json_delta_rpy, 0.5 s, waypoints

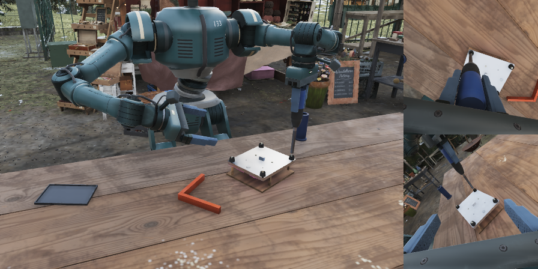R 503 -123 209, 0 95 -31, 94 -11 -32, 110. L 493 173 230, 0 1 -100, 48 -88 0, 34. Base. Camera 1282 -423 557, -86 31 -41, 34 94 0

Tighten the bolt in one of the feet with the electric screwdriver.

{"right": {"position": {"x": -0.2, "y": 0.0, "z": 0.1}}, "left": {"position": {"x": 1.0, "y": -1.0, "z": -2.0}, "rotation": {"roll": 0.0, "pitch": 0.1, "yaw": 0.0}, "grip": 0.00}}
